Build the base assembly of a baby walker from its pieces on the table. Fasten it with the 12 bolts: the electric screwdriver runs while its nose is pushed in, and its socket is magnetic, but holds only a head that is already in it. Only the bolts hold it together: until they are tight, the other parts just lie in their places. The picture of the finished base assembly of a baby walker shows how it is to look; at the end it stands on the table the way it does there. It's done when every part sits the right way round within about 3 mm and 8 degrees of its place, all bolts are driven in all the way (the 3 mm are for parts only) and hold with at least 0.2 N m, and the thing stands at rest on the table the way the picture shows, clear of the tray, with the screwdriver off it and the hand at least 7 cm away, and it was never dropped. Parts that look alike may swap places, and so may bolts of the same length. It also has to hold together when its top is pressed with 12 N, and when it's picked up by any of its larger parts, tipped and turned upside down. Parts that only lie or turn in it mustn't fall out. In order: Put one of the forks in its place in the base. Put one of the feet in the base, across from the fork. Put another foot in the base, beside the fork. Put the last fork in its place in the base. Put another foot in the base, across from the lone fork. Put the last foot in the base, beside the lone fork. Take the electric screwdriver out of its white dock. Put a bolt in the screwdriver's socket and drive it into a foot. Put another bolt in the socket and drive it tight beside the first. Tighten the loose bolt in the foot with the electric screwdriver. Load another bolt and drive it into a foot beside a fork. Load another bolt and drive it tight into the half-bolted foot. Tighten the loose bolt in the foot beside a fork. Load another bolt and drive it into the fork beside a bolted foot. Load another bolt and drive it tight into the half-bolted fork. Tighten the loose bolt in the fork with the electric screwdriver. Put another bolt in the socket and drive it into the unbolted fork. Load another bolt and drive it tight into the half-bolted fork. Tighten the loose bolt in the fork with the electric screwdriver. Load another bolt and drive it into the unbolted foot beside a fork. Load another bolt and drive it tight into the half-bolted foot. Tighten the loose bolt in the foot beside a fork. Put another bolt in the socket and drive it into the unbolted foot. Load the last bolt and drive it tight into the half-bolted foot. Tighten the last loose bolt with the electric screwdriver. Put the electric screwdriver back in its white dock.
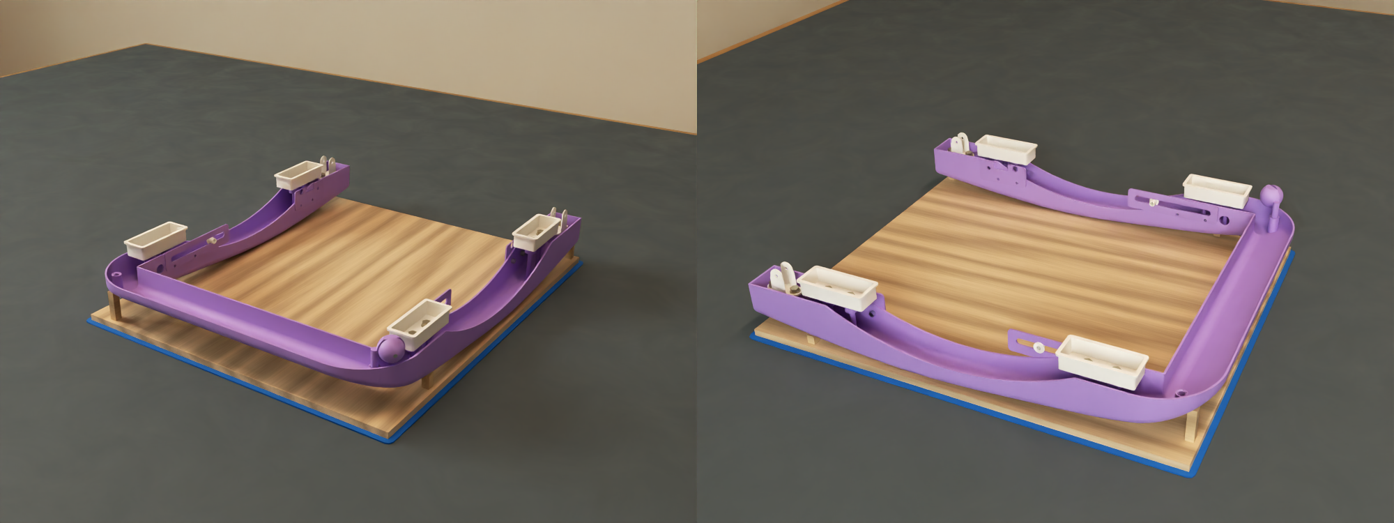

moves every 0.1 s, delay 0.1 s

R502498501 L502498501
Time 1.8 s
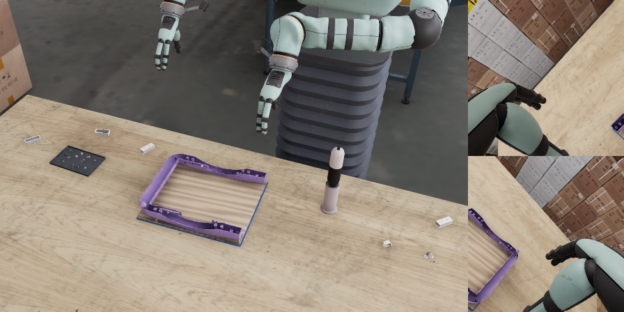C540 R457689583500600500463500407081t513490603i518589604m503589605e456608668 L520684508500600500537500593081t513510603i518411604m503411605e605638528

hold
hold
R501498501
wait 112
Re500503502
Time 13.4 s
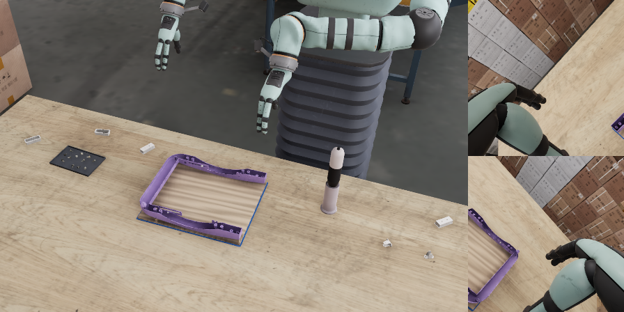C540 R457689583500600500463500407081t513490603i518589604m503589605e456608668 L520684508500600500537500593081t513510603i518411604m503411605e605638528

Re499517509
Re498531516
Re500538517 L501498501
Re502542516
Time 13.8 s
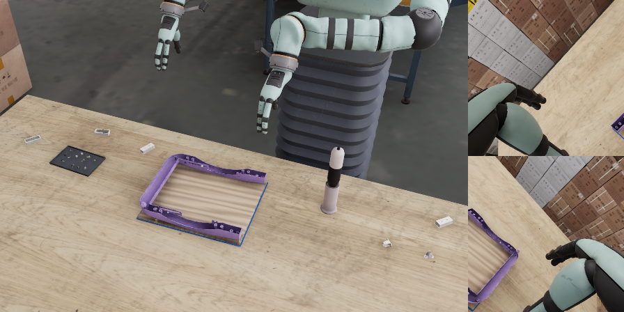C540 R457688582500600500463500407081t513490603i518589604m503589605e456615672 L520684508500600500537500593081t513510603i518411604m503411605e605638528

Re504545513
Re503531507 Le499497501
hold
hold
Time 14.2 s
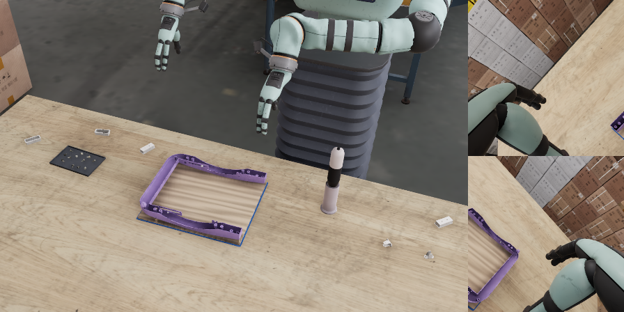C540 R457688583500600500463500407081t513490603i518589604m503589605e457632677 L520684508500600500537500593081t513510603i518411604m503411605e605640528

hold
hold
hold
hold
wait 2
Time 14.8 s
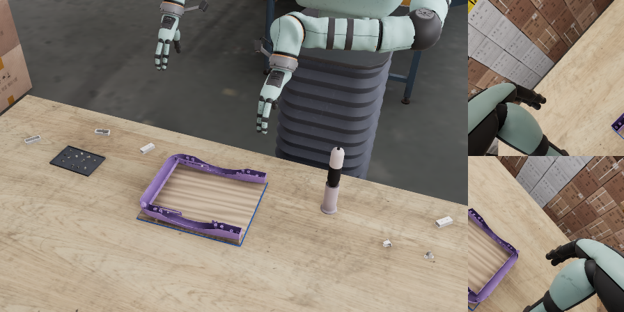C540 R457689583500600500463500407081t513490603i518589604m503589605e457632677 L520684508500600500537500593081t513510603i518411604m503411605e605638528

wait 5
R502497501 L502497501
R503495500 L503495501
R506494498 L508495500
R510494496 L514496499
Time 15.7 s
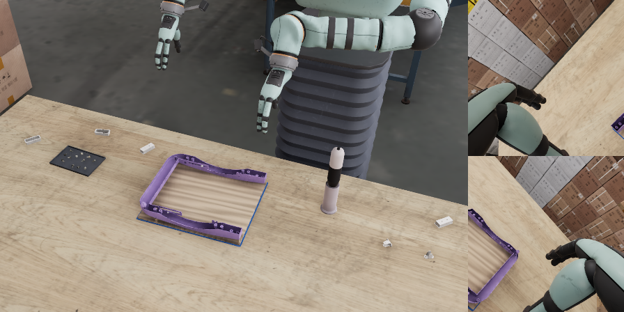C540 R457688583500600500463500407081t513490603i518589604m503589605e457631677 L520684508500600500537500593081t513510603i518411604m503411605e605638528

R516497492 L524500498
R522500488 L533504497
R526504486 L541510496
R528508484 L546514495
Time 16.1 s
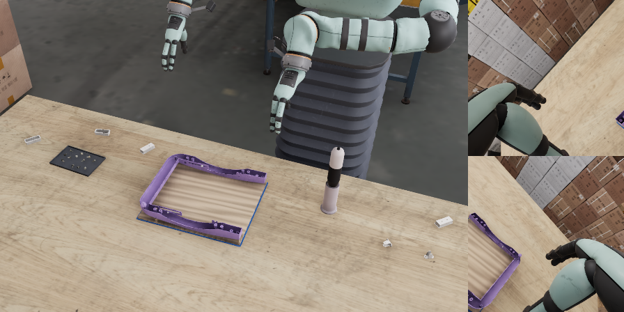C540 R463688579500600500463500407081t513490603i518589604m503589605e455632672 L530684507500600499537501593081t513510603i518411604m503411605e615639525

R530510483 L548515494500500500500
R530510484 L547515495
R527509486 L542514497
R522507488 L535511497
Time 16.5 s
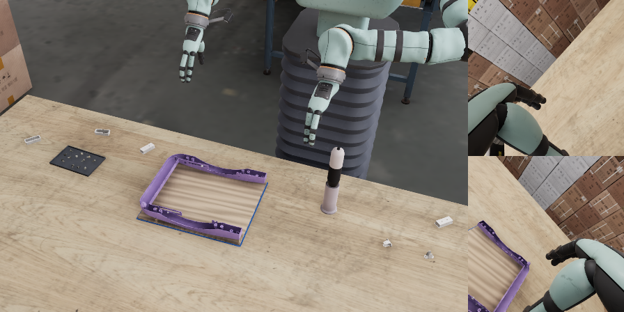C540 R476692572500600500463500407081t513490603i518589604m503589605e453646661 L550691504499600499537501593081t513510603i518411604m503411605e634642523

R516504491 L526507498
R510502495 L516504499
R505500498 L508501500
L503499500
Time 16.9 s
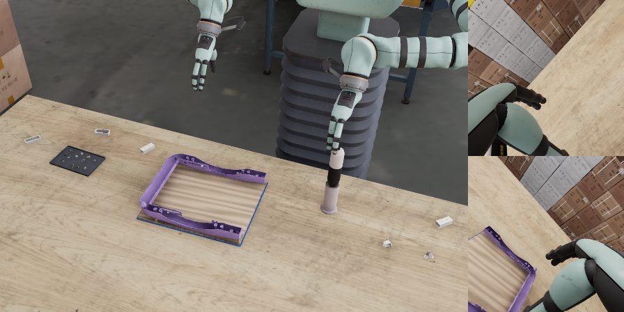C540 R483695567500600500463500407081t513490603i518589604m503589605e454654654 L561695503499600499537501593081t513510603i518411604m503411605e645644524

hold
hold
hold
hold
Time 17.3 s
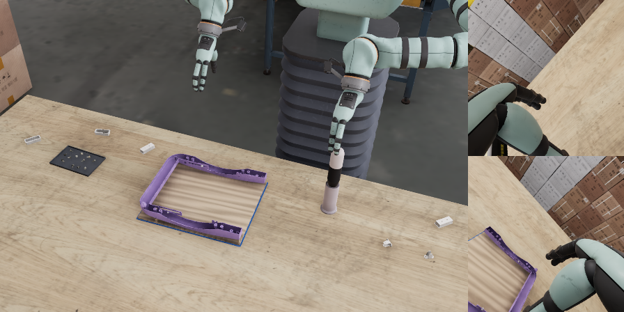C540 R483695567500600500463500407081t513490603i518589604m503589605e454654654 L562695503500600500537500593081t513510603i518411604m503411605e646644524

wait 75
B500493500
B500480500
B501466500
B501455499
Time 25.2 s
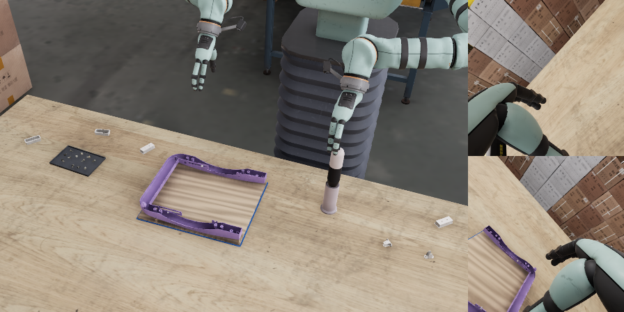C540 R481695567499600500463500407081t513490603i518589604m503589605e450654655 L560695504499600500537500593081t513510603i518411604m503411605e642644526

B501447499
B502444500
B502446500
B501454499
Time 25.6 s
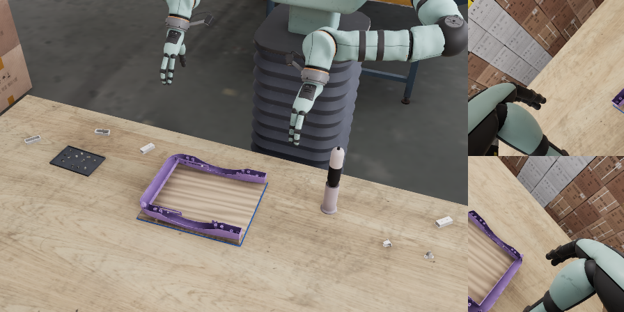C540 R457696576501600500463500407081t513490603i518589604m503589605e430654663 L536695513500600499537501593081t513510603i518411604m503411605e621644533

B500464499
B500478500
hold
hold
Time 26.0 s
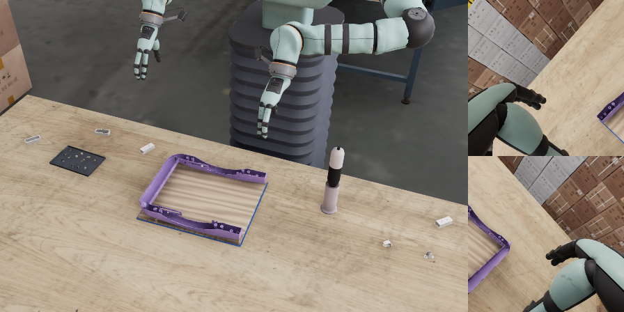C540 R442696582501600500463500407081t513490603i518589604m503589605e415655668 L521695518500600499537501593081t513510603i518411604m503411605e607644539

hold
hold
hold
hold
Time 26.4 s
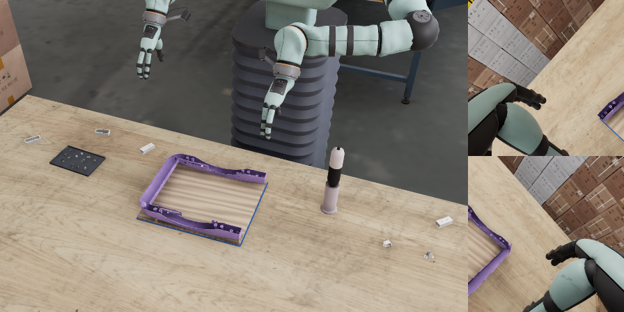C540 R445695581500600500463500407081t513490603i518589604m503589605e415654668 L523695517499600500537500593081t513510603i518411604m503411605e606644539

hold
hold
hold
hold
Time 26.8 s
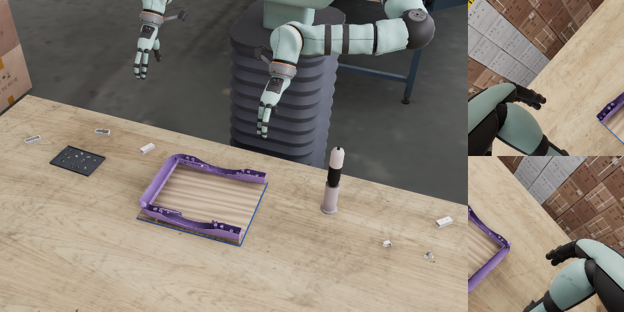C540 R443695582501600500463500407081t513490603i518589604m503589605e415654669 L521695518500600499538500593081t513510603i518411604m503411605e606644539

hold
hold
hold
hold
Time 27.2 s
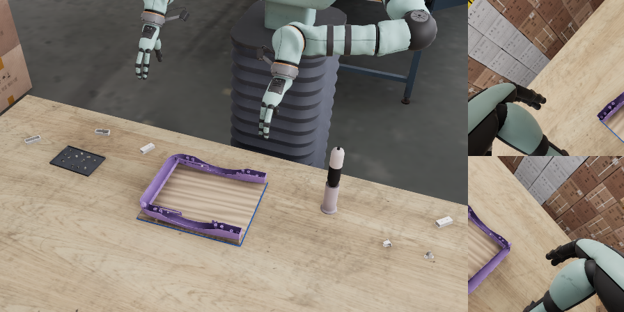C540 R443695582500600500463500407081t513490603i518589604m503589605e415654669 L522695518500600500538500593081t513510603i518411604m503411605e606644539

hold
hold
hold
hold
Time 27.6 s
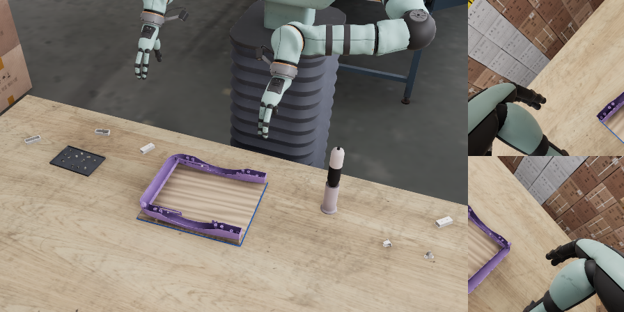C540 R443695582500600500463500407081t513490603i518589604m503589605e415654669 L522695518500600500538500593081t513510603i518411604m503411605e606644539

hold
hold
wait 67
B500496500
B500486500
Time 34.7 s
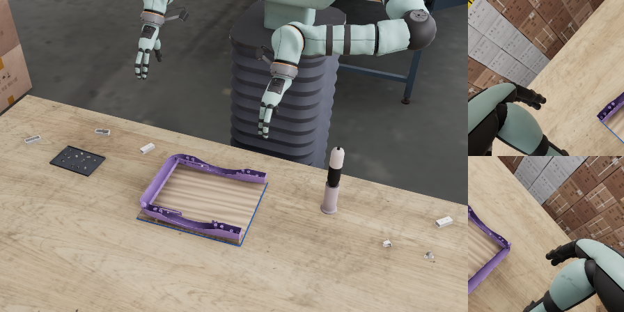C540 R443695582500600500463500407081t513490603i518589604m503589605e415654669 L522695518500600500538500593081t513510603i518411604m503411605e606644539

B500472500
B500459500
B500449500
B500444500
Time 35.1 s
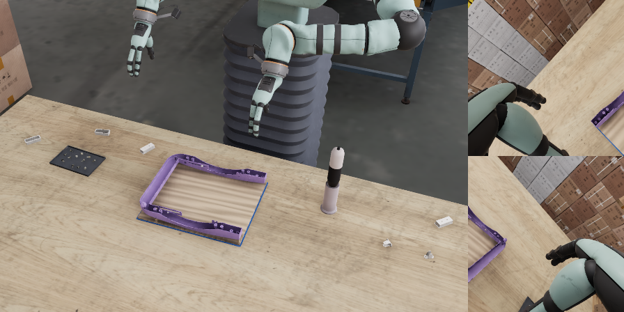C540 R435695585499600500463500407081t513490603i518589604m503589605e404654673 L513695521499600500537500593081t513510603i518411604m503411605e595644543

B500445500
B500450500
B500459500
B500472500
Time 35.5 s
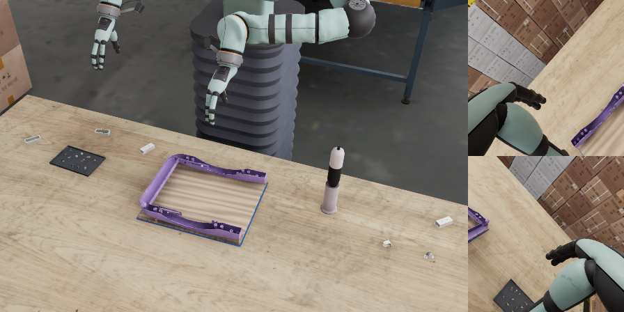C540 R409696596501600500463500407081t513490603i518589604m503589605e382654682 L487695532501600499538500593081t513510603i518411604m503411605e574644552

B500487500
hold
hold
hold
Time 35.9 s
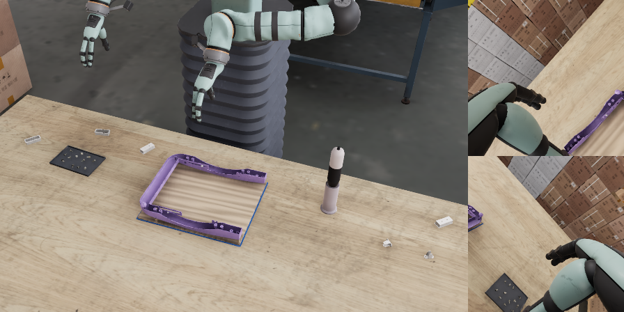C540 R403695598500600500463500407081t513490603i518589604m503589605e375655683 L482695534500600499537501593081t513510603i518411604m503411605e568644555

hold
hold
hold
hold
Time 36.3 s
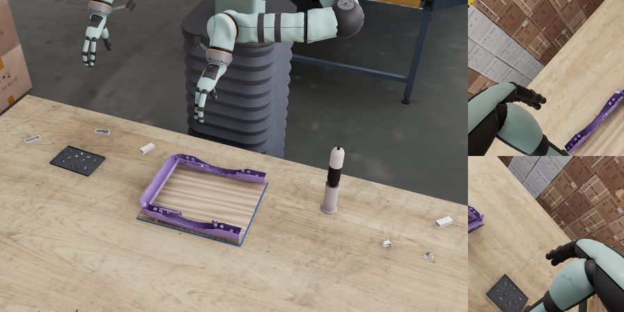C540 R404695597500600500463500407081t513490603i518589604m503589605e375654684 L483695534500600500538500593081t513510603i518411604m503411605e567644555

hold
hold
hold
hold
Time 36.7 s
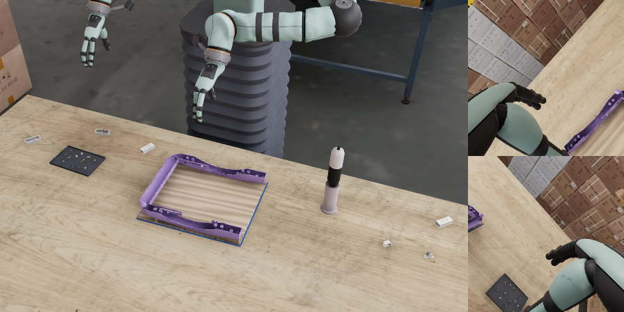C540 R404695598500600500463500407081t513490603i518589604m503589605e375654684 L482695534500600500538500593081t513510603i518411604m503411605e567644555

hold
hold
hold
hold
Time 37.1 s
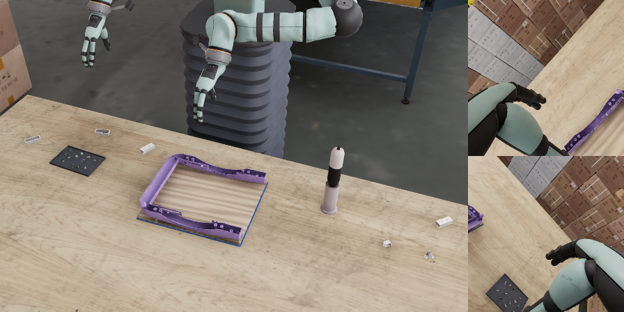C540 R404695598500600500463500407081t513490603i518589604m503589605e375654684 L482695534500600500538500593081t513510603i518411604m503411605e567644555

hold
hold
hold
hold
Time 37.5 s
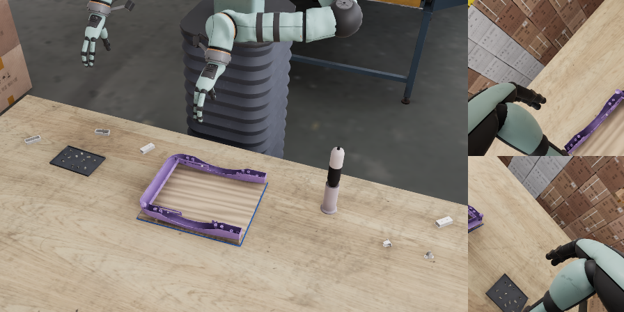C540 R404695598500600500463500407081t513490603i518589604m503589605e375654684 L482695534500600500538500593081t513510603i518411604m503411605e567644555

hold
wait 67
B500498500
B500491500
B499478500
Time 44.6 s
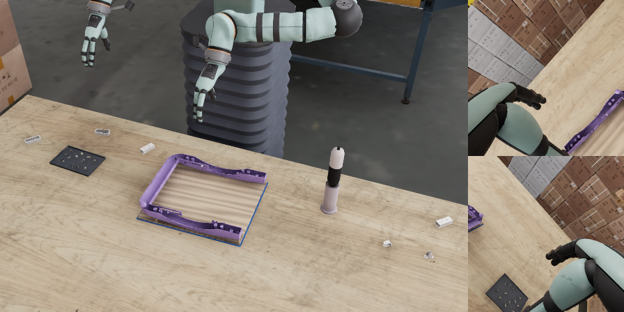C540 R404695598500600500463500407081t513490603i518589604m503589605e375654685 L482695534500600500538500593081t513510603i518411604m503411605e566644555

B499464500
B499453500
B499446500
B498444500
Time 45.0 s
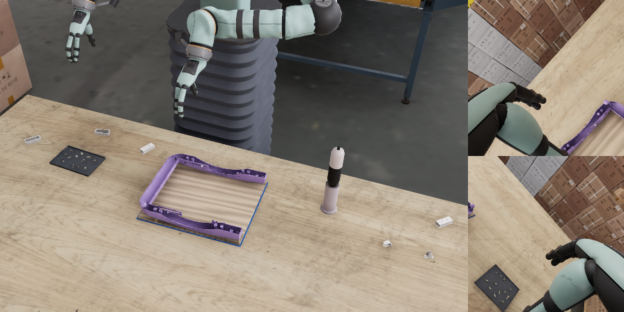C540 R388695604500600500463500407081t513490603i518589604m503589605e362654691 L467695540499600500538500593081t513510603i518411604m503411605e552644560

B498448500
B499456500
B500467500
B500481500
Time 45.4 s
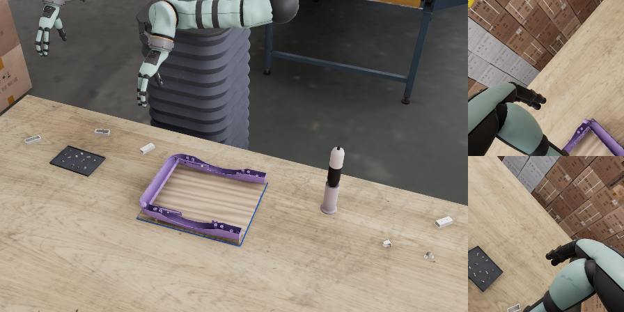C540 R366696614501600500463500407081t513490603i518589604m503589605e341654699 L445695550501600499538501593081t513510603i518411604m503411605e533644569

hold
hold
hold
hold
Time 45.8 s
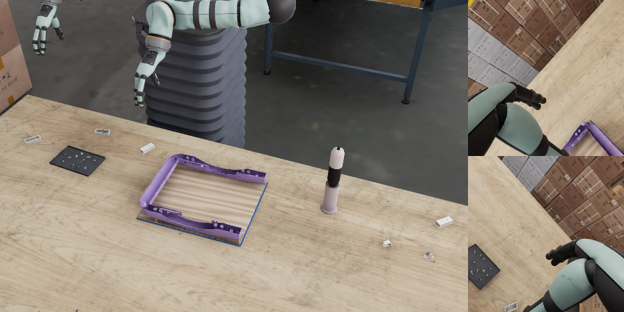C540 R366695614500600500463500407081t513490603i518589604m503589605e336655700 L445695550500600500537500593081t513510603i518411604m503411605e529644571

hold
hold
hold
hold
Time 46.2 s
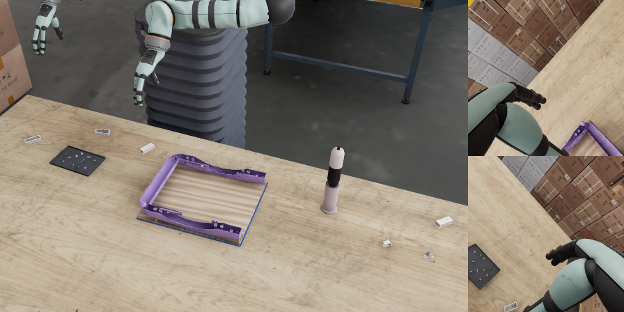C540 R365695614500600500463500407081t513490603i518589604m503589605e337654701 L443695550500600500538500593081t513510603i518411604m503411605e528644571

hold
hold
hold
hold
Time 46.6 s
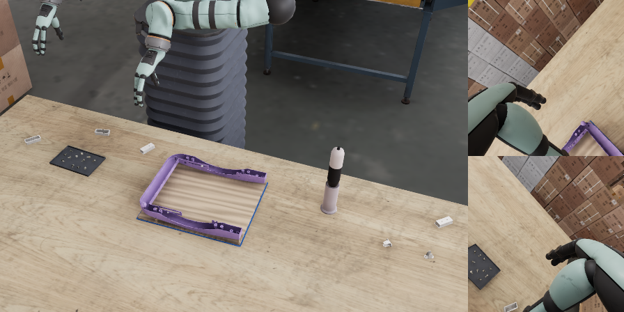C540 R365695614500600500463500407081t513490603i518589604m503589605e337654701 L444695550500600500537500593081t513510603i518411604m503411605e528644571

hold
hold
hold
hold
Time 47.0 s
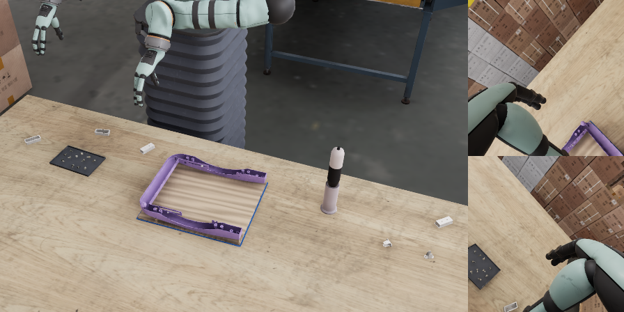C540 R365695614500600500463500407081t513490603i518589604m503589605e337654701 L444695550500600500538500593081t513510603i518411604m503411605e528644571

hold
hold
hold
hold
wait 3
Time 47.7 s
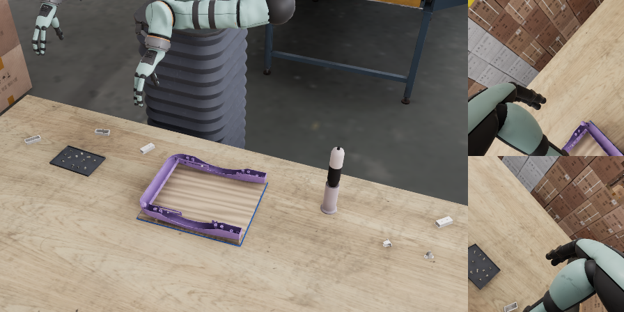C540 R365695614500600500463500407081t513490603i518589604m503589605e337654701 L444695550500600500538500593081t513510603i518411604m503411605e528644571

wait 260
Li499500500m500507500
Li497500500m500525495
Li496500500m501544478
Li496500500m502543461
Li498500500m500526465
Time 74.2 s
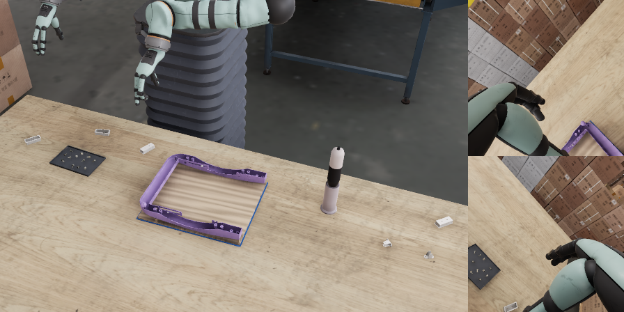C540 R365695614500600500463500407081t513490603i518589604m503589605e337654701 L444695550500600500538500593069t513510603i515411604m505447592e528644571

Lm500507481
Lm501501493
Lm501501497
hold
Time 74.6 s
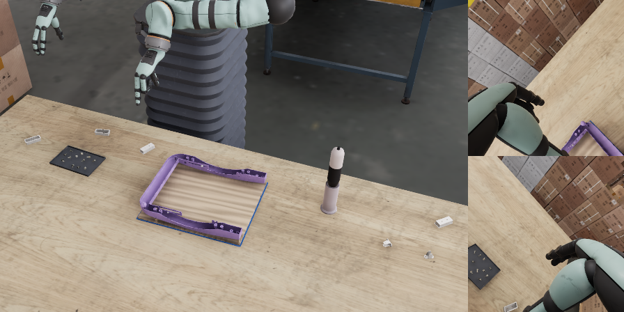C540 R365695614500600500463500407081t513490603i518589604m503589605e337654701 L444695550500600500538500593061t513511603i513411604m505462564e528644571

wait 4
Rm500498500
Ri498500500m500483498
Ri496500500m500460486
Ri496500500m501453466
